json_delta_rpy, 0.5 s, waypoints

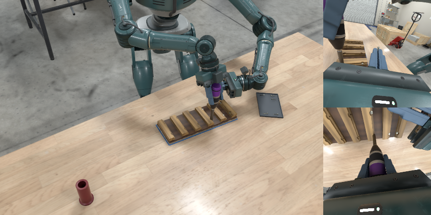R 595 54 143, 38 16 -91, -39 92 0, 36. L 488 68 105, -8 -99 -8, -100 8 -1, 2. Base. Camera 1403 -338 949, -70 16 -70, 22 98 1

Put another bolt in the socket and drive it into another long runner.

{"right": {"position": {"x": -0.1, "y": -0.4, "z": 6.4}, "rotation": {"roll": 0.1, "pitch": 0.1, "yaw": 0.0}, "grip": 0.00}, "left": {"position": {"x": -3.9, "y": -43.2, "z": -5.1}, "grip": 0.05}, "base": {"forward": 0.1, "left": 0.1, "turn_left": 0.0}}
